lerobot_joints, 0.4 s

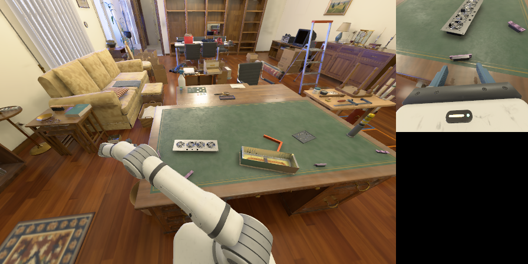R joints -51 72 48 -44 96 -46, 578 389 43, 24 -78 -57, -96 -29 0, 69. Torso joints 430. Base. Camera 7 140 709, 74 -9 -66, -12 -99 0
{"j1.pos": -50.6, "j2.pos": 72.4, "j3.pos": 48.0, "j4.pos": -43.9, "j5.pos": 95.9, "j6.pos": -46.3, "grip.pos": 63, "t1.pos": 430.0, "forward.pos": 0.0, "left.pos": 0.0, "turn_left.pos": 0.0}

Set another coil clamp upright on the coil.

{"j1.pos": -48.4, "j2.pos": 71.6, "j3.pos": 53.0, "j4.pos": -45.1, "j5.pos": 91.5, "j6.pos": -44.8, "grip.pos": 61, "t1.pos": 430.0, "forward.pos": 0.0, "left.pos": 0.0, "turn_left.pos": 0.0}
